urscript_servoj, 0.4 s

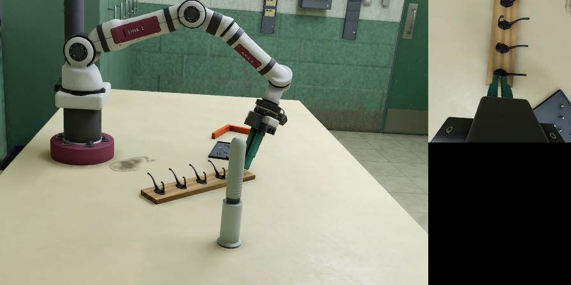R joints 5 62 66 -41 85 123, 436 -102 794, -33 -25 -91, -59 81 -1, 6. Camera 238 -1351 1252, 9 95 -31, 99 -7 8
servoj([0.0806, 1.0843, 1.1494, -0.7212, 1.4844, 2.1400])
rq_move(235)

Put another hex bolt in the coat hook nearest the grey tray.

servoj([0.0814, 1.0905, 1.1539, -0.7175, 1.4713, 2.1476])
rq_move(254)
